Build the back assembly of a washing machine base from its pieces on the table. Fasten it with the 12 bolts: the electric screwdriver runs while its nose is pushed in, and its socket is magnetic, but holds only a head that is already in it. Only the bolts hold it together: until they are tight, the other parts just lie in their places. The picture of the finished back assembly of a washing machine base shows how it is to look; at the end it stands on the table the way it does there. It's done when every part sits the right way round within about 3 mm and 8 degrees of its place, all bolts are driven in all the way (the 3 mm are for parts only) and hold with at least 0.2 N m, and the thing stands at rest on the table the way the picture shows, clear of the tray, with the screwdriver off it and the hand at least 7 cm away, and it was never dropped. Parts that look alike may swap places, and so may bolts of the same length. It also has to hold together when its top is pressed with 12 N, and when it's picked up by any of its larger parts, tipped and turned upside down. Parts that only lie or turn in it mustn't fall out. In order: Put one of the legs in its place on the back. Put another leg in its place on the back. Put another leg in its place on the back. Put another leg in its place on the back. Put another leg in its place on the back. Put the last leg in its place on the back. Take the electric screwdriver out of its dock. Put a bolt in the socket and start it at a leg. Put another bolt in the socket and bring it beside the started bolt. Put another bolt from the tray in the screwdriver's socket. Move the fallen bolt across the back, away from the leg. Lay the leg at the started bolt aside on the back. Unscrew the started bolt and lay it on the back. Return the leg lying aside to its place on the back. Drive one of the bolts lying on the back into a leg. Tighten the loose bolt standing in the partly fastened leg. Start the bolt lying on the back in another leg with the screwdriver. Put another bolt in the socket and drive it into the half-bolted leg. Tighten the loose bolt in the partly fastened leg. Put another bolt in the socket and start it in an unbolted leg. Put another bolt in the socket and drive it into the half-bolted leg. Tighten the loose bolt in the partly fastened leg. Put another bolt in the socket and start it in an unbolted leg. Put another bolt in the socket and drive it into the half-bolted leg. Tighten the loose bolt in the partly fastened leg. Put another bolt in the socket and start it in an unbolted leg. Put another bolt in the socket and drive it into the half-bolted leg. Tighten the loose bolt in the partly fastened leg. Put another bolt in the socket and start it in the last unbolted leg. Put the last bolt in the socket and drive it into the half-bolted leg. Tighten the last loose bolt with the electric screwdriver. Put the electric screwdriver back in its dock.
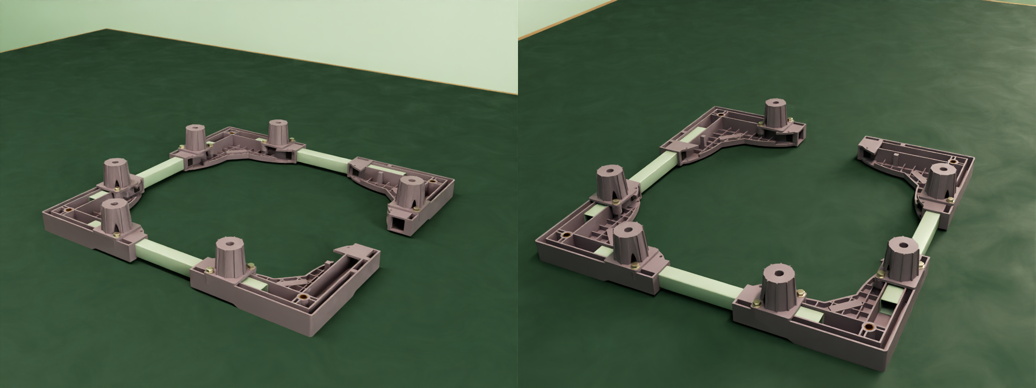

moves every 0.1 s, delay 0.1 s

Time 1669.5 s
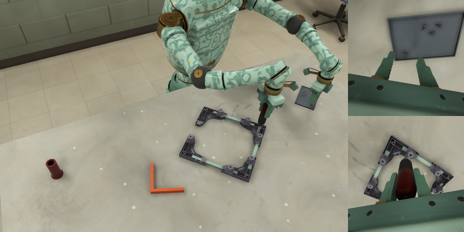C548 R590725459500600500536500407031e525694480 L670760511500600500574500567046e647696580

hold
hold
hold
hold
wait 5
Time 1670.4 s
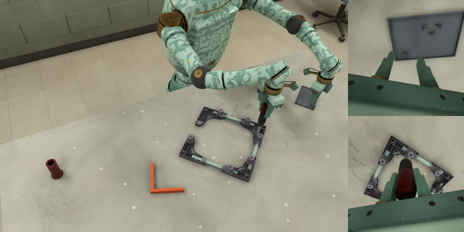C548 R590725459500600500536500407031e525694480 L670760511500600500574500567046e647696580

hold
hold
hold
hold
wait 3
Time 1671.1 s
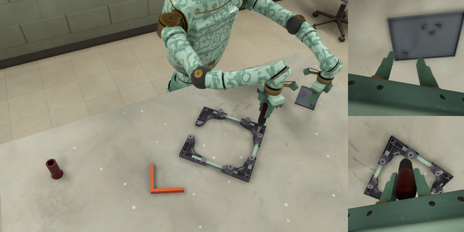C548 R590725459500600500536500407031e525694480 L670760511500600500574500567046e647696580

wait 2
L499499500500500500470
L499501500
R500500501 L499504500
R500502501 L500506501500501500500
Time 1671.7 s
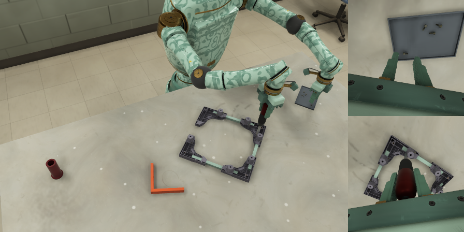C548 R590725459500600500536500407031e525694480 L670760511500600500574501567017e647697580

R500503501 L500508501
R499504500 L499509501
L499509500
R499503500 L500508500
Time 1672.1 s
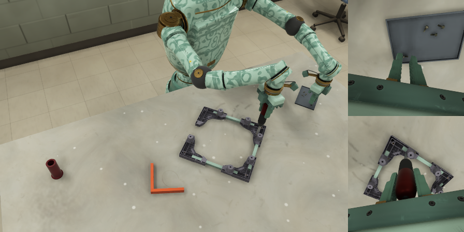C548 R590726459499600500536500407031e525694480 L670764511499600500575500567016e646698579

L500506500
L500505500
L499505500
L499504500
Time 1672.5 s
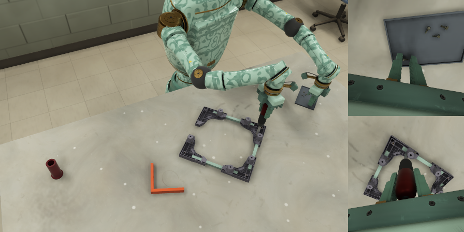C548 R590726459500600500536500407031e525695480 L670767511499600500575500567016e645700579

R499503500 L500502500
L500501500
L500501500500500500484
R500503500
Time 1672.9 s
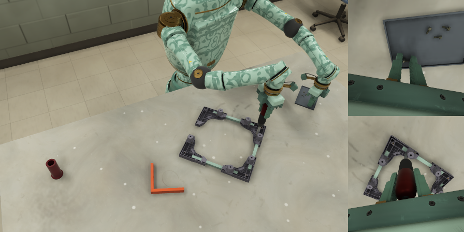C548 R590726459500600500536500407031e525695480 L670768511500600500575501567016e644700578

hold
hold
hold
hold
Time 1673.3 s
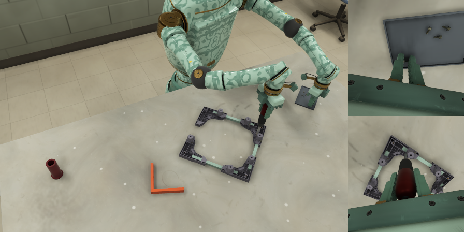C548 R590726459499600500536500407031e525695480 L670768511500600500575501566011e644700578

hold
hold
hold
hold
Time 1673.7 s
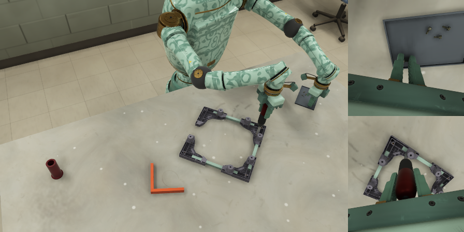C548 R590726459499600500536500407031e525695480 L670768511500600500575501566011e644700578

R500503500
L500498500
L500495500
L499491502
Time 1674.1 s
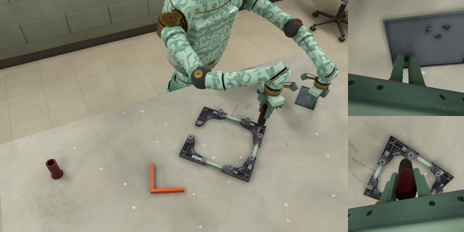C548 R590726459499600500536500407031e525695480 L670768511499600500575501566011e645700578

L497489504
L495492508
R499503500 L493498514500500500500
L495505512
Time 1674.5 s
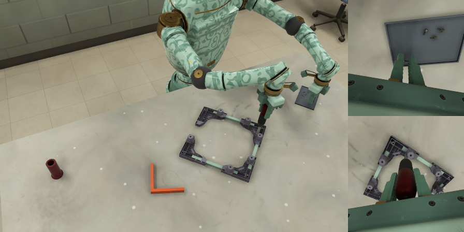C548 R590726459499600500536500407031e525695480 L668764513500600500575500566011e648699582

L498509506
L499508501
L499505500
L500503500
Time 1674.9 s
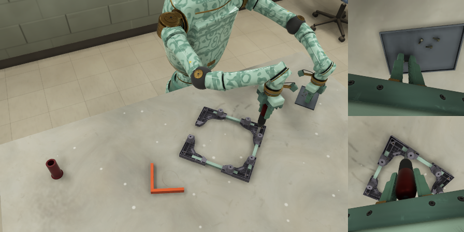C548 R590727459499600500536500407031e525695480 L667767516500600500575501566011e650701586

L500501500500500500515
L500500500500500500504
hold
hold
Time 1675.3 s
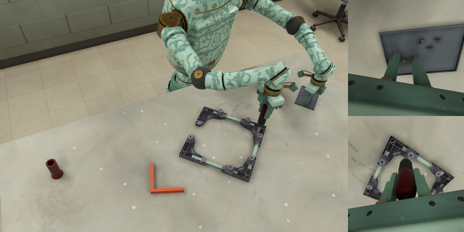C548 R590727459499600500536500407031e525695480 L667768516500600500575501566026e649701586

hold
hold
hold
hold
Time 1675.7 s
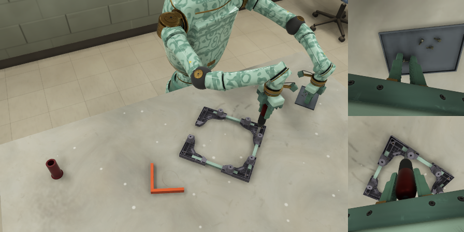C548 R590727459499600500536500407031e525695480 L667768516500600500575501566015e649701586

hold
L500498500
L500496500500500500505
L500492500500497500500
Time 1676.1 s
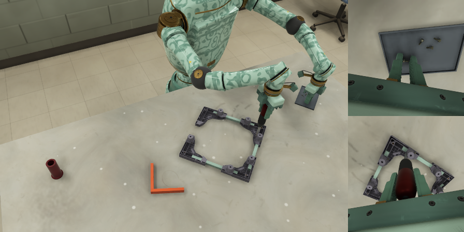C548 R590727459499600500536500407031e525695480 L667768516500600500575501566015e649701586

L500489500500494500500
L501489500500485500500
L502490500500475500510
L502492500500465500500
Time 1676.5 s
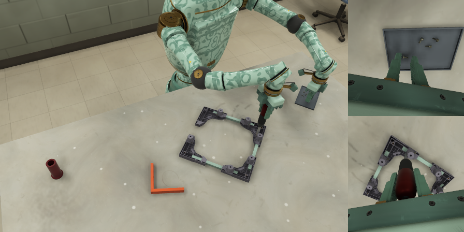C548 R590727459499600500536500407031e525695480 L667764516500600499566501575020e650699586

L502495501500457500507
L503496501500453500500
L503497500500453500506e502491499
L502497500500455500500
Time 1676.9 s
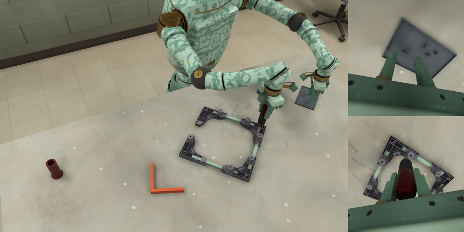C548 R590727459499600500536500407031e525695480 L669761517500600500511500599037e651697586

L502496501500460500503
L502497501500469500500
L501498501500480500500
L500499501500489500500
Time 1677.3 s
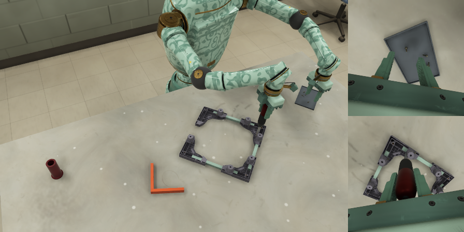C548 R590727459499600500536500407031e525695480 L669760517500600500453500588046e652694586

hold
hold
hold
hold
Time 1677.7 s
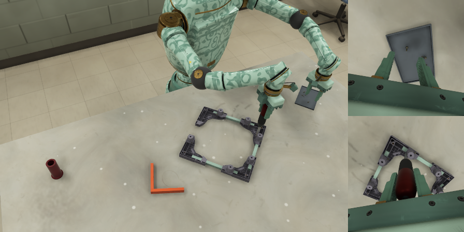C548 R590727459499600500536500407031e525695480 L669760518500600500445500583046e652693586

hold
hold
hold
hold
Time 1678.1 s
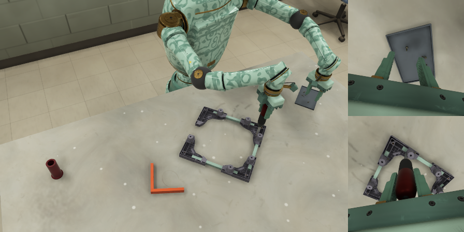C548 R590727459499600500536500407031e525695480 L669760518500600500445500583046e652693586

hold
hold
hold
hold
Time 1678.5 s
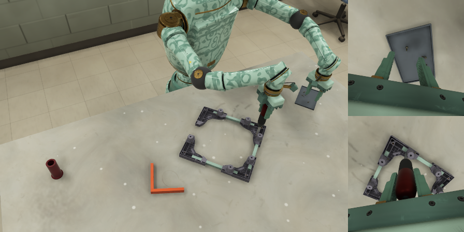C548 R590727459499600500536500407031e525695480 L669760518500600500445500583046e652693586

hold
hold
hold
hold
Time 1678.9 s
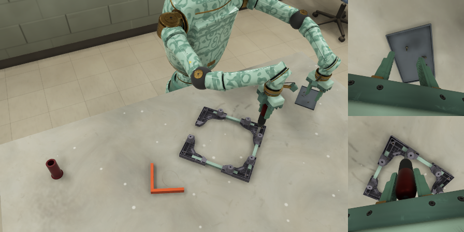C548 R590727459499600500536500407031e525695480 L669760518500600500445500583046e652693586

hold
hold
hold
hold
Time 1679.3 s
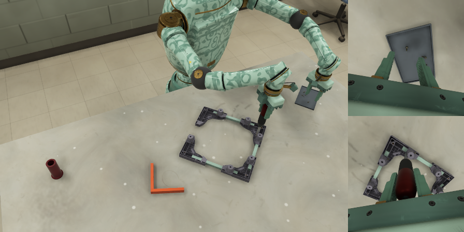C548 R590727459499600500536500407031e525695480 L669760518500600500445500583046e652693586

hold
hold
hold
hold
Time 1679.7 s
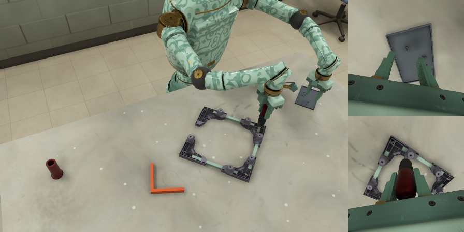C548 R590727459499600500536500407031e525695480 L669760518500600500445500583046e652693586

hold
hold
hold
hold
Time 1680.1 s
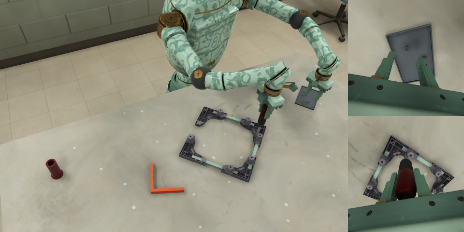C548 R590727459499600500536500407031e525695480 L669760518500600500445500583046e652693586

hold
hold
hold
hold
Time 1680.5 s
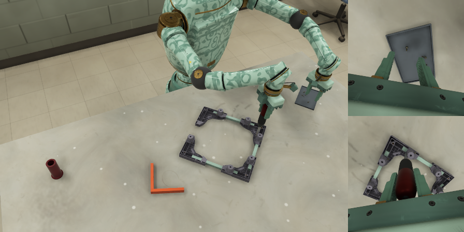C548 R590727459499600500536500407031e525695480 L669760518500600500445500583046e652693586

hold
hold
hold
hold
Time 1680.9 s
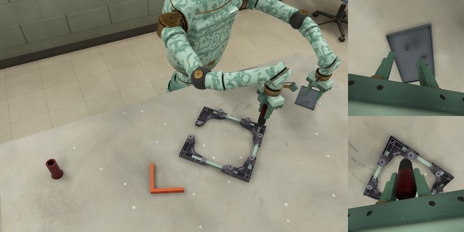C548 R590727459499600500536500407031e525695480 L669760518500600500445500583046e652693586

hold
hold
hold
hold
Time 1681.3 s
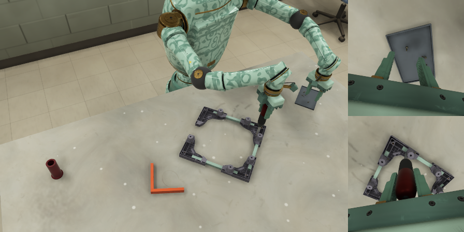C548 R590727459499600500536500407031e525695480 L669760518500600500445500583046e652693586

hold
hold
hold
hold
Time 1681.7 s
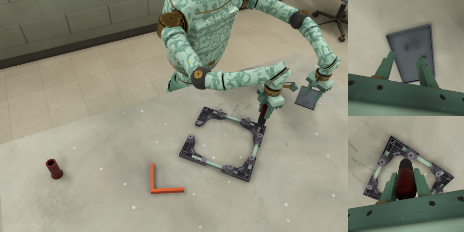C548 R590727459499600500536500407031e525695480 L669760518500600500445500583046e652693586

hold
hold
hold
hold
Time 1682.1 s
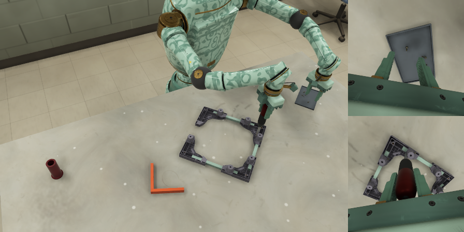C548 R590727459499600500536500407031e525695480 L669760518500600500445500583046e652693586

hold
hold
hold
hold
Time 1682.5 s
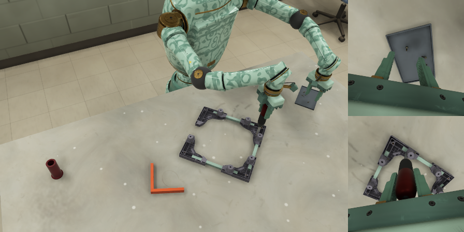C548 R590727459499600500536500407031e525695480 L669760518500600500445500583046e652693586

hold
L500500500500499500463
L500502500500497500500
L500504500500495500500
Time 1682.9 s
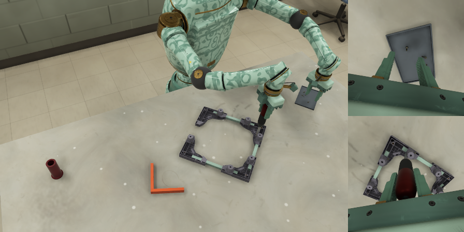C548 R590727459499600500536500407031e525695480 L669760518500600500444500583031e652693586

L499506500500492500500
L499508501500491500500
L500508501500493500500
L500508501500496500500
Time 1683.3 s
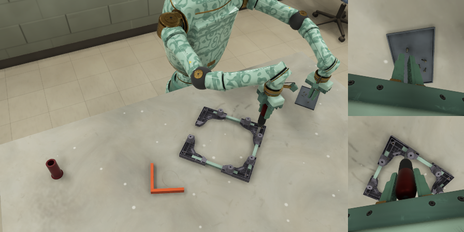C548 R590727459499600500536500407031e525695480 L669763518500600500436500577008e652695586

L499508500
L499507500
L500506500
L500505500
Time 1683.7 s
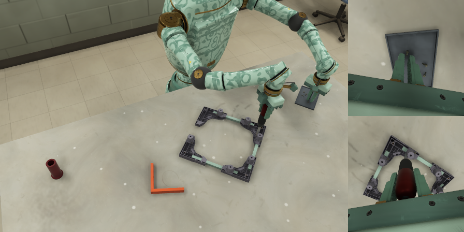C548 R590727459499600500536500407031e525695480 L669766518500600500433500574008e651696586

L500503500
L500502501
hold
hold
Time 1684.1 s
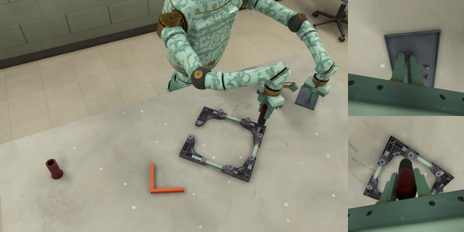C548 R590727459499600500536500407031e525695480 L669768518500600500433500574008e651697585

L500500500500500500491
hold
hold
hold
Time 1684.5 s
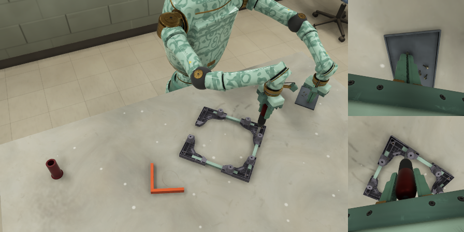C548 R590727459499600500536500407031e525695480 L669768518500600500433500574002e651697586

hold
hold
hold
hold
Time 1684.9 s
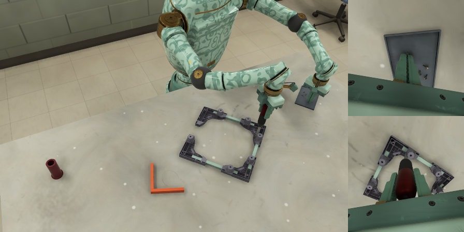C548 R590727459499600500536500407031e525695480 L669768518500600500433500574001e651697586

hold
L500498500
L500495501
L499489501
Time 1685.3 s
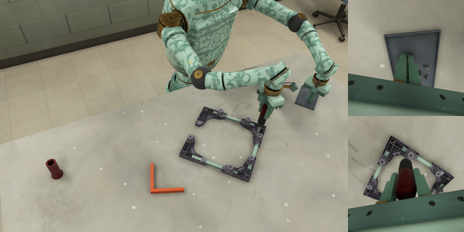C548 R590727459499600500536500407031e525695480 L669768518500600500433500574001e651697586

L499482501
L499479500
L499479500
L500482500
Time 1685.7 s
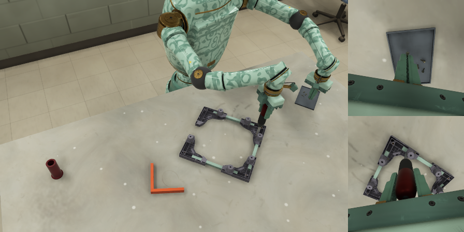C548 R590727459499600500536500407031e525695480 L669761518500600500433500574001e652694587

L500488500
L500493500
hold
hold
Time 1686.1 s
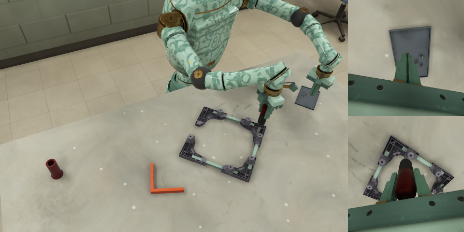C548 R590727459499600500536500407031e525695480 L669755518500600500433500574001e653691588

hold
hold
hold
hold
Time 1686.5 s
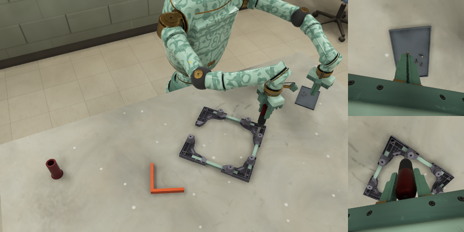C548 R590727459499600500536500407031e525695480 L669755518500600500433500574001e653691588

hold
hold
hold
hold
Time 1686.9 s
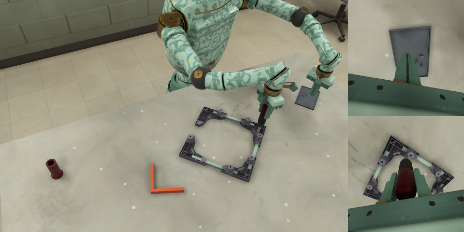C548 R590727459499600500536500407031e525695480 L669755518500600500433500574001e653691588

hold
hold
hold
hold
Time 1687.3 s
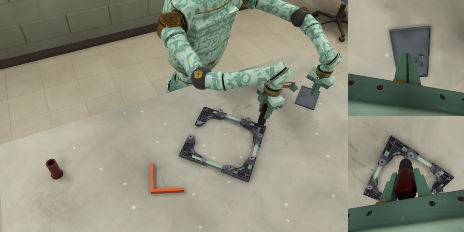C548 R590727459499600500536500407031e525695480 L669755518500600500433500574001e653691588

hold
hold
hold
hold
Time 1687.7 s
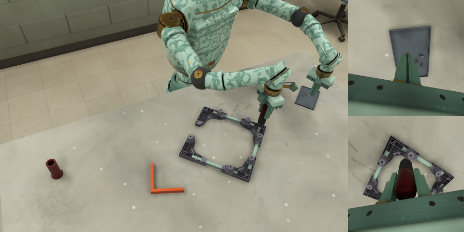C548 R590727459499600500536500407031e525695480 L669755518500600500433500574001e653691588

hold
hold
hold
hold
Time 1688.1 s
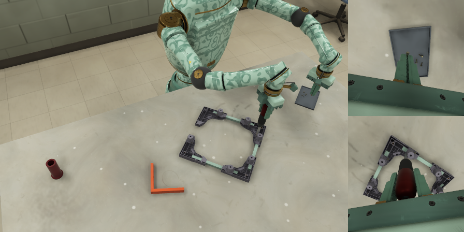C548 R590727459499600500536500407031e525695480 L669755518500600500433500574001e653691588

hold
hold
hold
hold
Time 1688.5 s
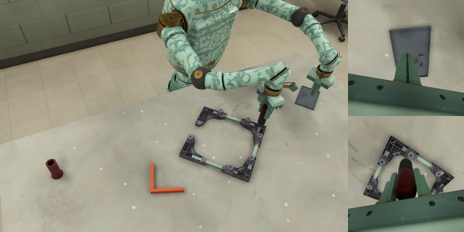C548 R590727459499600500536500407031e525695480 L669755518500600500433500574001e653691588

hold
hold
hold
hold
